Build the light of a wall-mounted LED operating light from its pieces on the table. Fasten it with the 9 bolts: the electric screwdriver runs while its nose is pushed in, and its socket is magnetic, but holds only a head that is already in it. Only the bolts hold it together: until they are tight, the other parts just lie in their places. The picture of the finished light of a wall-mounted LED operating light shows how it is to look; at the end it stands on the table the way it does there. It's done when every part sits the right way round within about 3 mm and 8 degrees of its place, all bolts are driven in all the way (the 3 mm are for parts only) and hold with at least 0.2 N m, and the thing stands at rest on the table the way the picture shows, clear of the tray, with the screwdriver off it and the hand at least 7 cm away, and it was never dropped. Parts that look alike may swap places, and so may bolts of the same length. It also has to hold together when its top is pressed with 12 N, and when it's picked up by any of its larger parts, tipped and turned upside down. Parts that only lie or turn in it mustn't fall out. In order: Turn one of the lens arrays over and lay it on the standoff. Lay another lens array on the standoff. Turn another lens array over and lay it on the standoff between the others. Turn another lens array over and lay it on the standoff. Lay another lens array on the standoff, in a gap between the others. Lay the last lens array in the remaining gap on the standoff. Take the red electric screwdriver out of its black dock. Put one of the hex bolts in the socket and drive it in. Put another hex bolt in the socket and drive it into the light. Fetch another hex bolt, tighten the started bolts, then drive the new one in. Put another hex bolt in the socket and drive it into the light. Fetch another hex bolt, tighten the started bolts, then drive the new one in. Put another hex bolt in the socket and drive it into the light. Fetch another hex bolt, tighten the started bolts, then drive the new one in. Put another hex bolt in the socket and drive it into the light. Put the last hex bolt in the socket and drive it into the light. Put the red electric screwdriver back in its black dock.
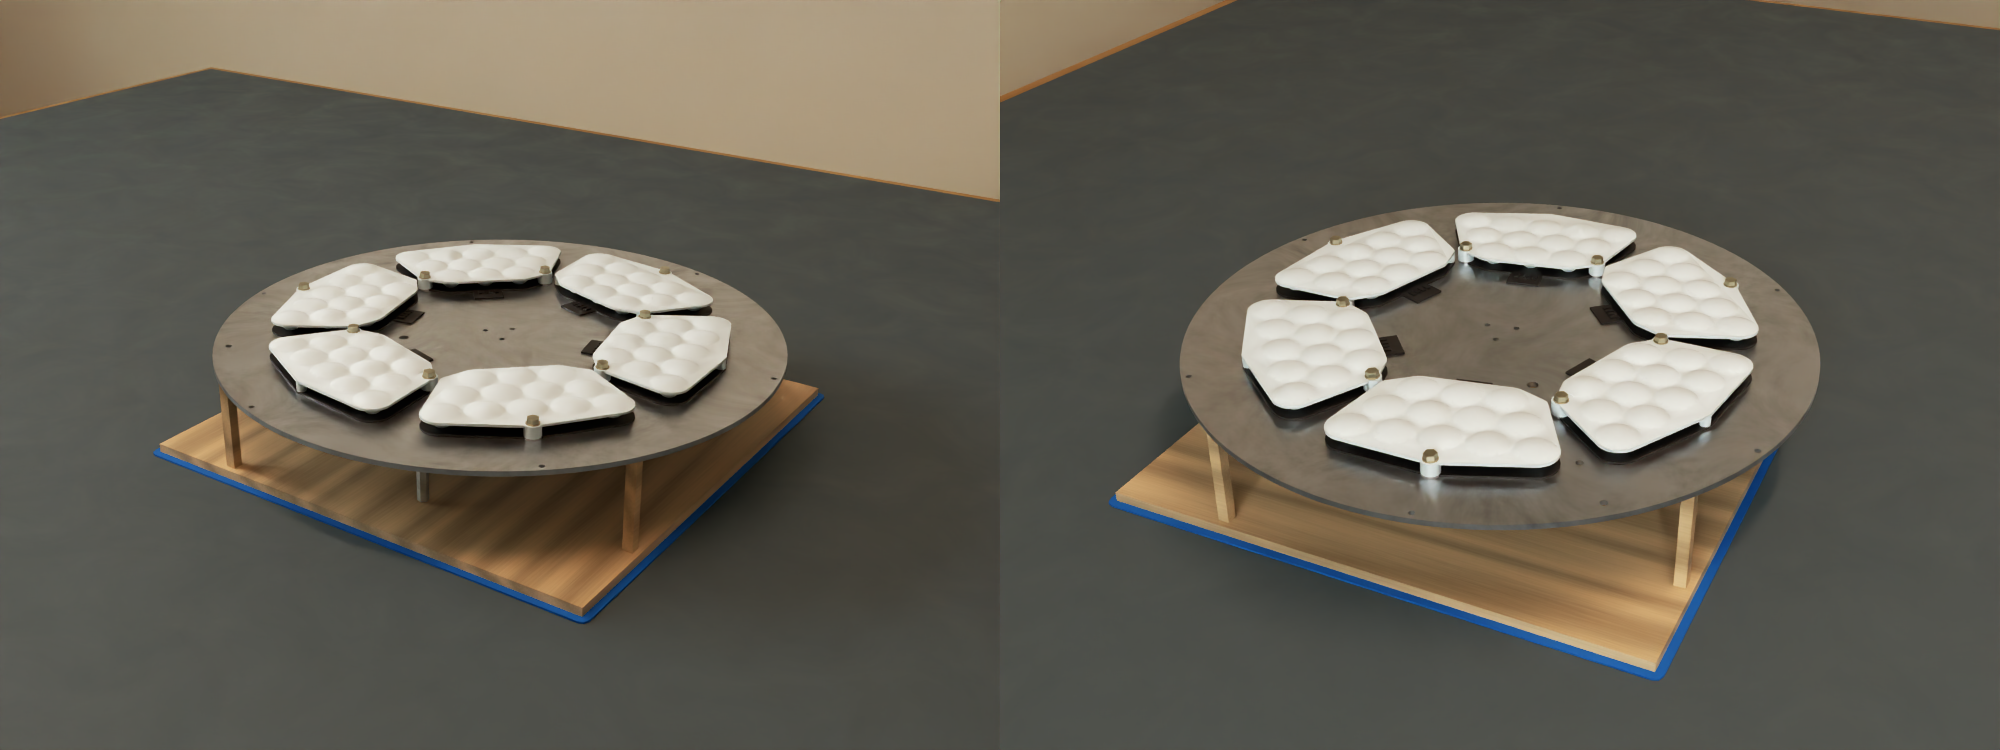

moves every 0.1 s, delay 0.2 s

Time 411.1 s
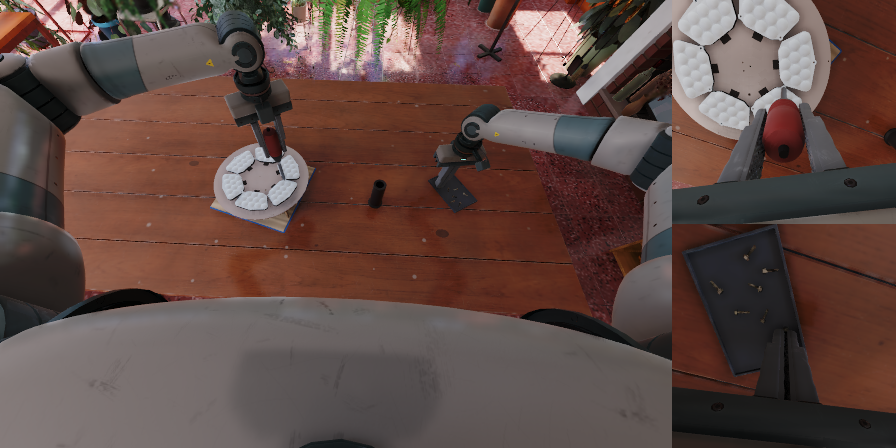C564 R590673375500600501400500491002e634567311 L458624368500600500589500545037e381557331

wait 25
R500498499 L500499499
R500495499 L500501499
R497491499500501501500 L499503499
R490486501499504503500 L499504499
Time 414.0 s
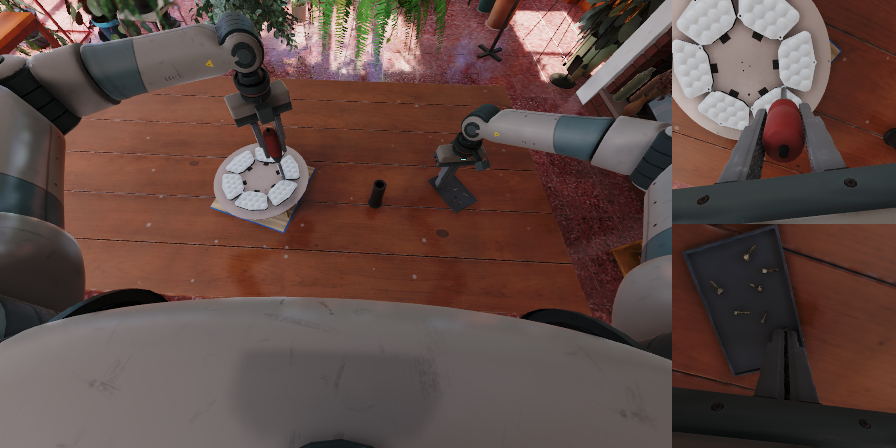C564 R590673375500600501400500491002e634567311 L458625368500600500589500545037e381558331

R479483502499509508500 L499505499
R463482505498517514500
R447483507496523520500
R432484509493529525500
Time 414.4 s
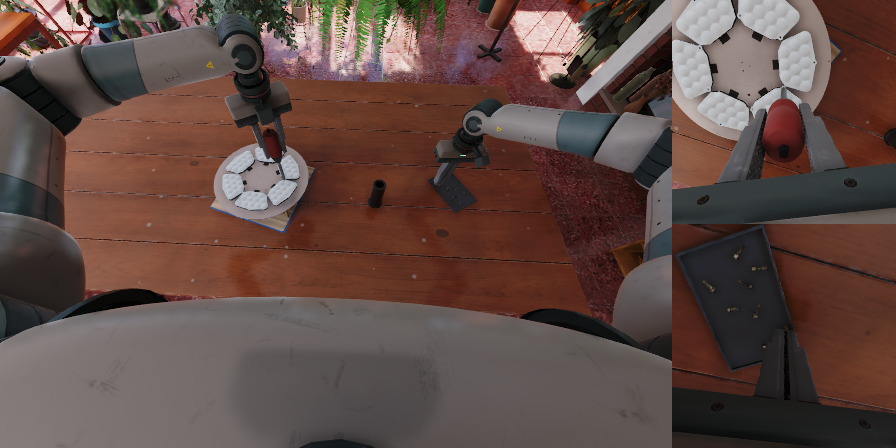C564 R586669375495600500400495497002e634566311 L457625368500600500589500545037e380558331

R424485511490531528500
R420486514487532529500
R421487514485532530500e478527511
R422487513482531530500
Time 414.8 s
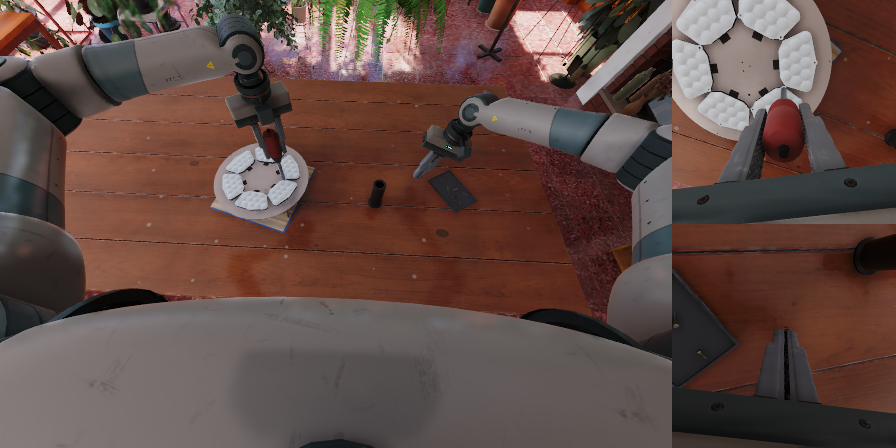C564 R565664378468595498409470529002e631570313 L457626368500600499589500545037e381558331

R424487512480530530500
R424487511477528530500
R423487511475526529500
R423487511473524529500
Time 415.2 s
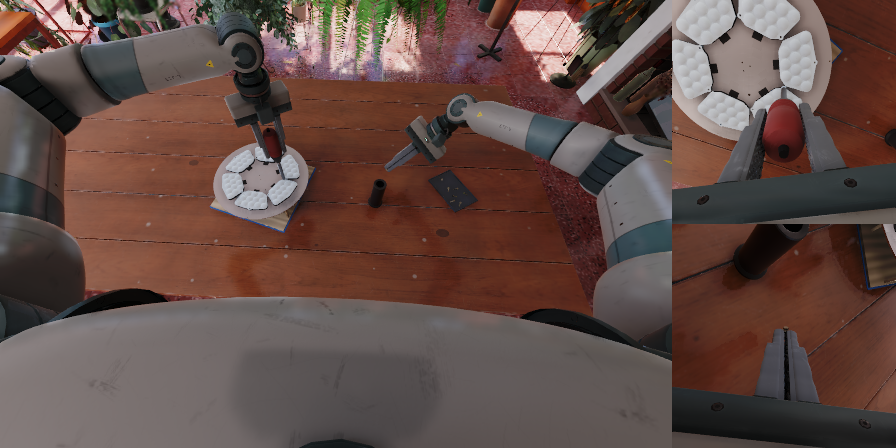C564 R540659383438578496439455565002e624578316 L457625368500600499589500545037e381558331

R424486511471521529500
R425485512469519529500
R428484512469516528500
R434484511470513526500
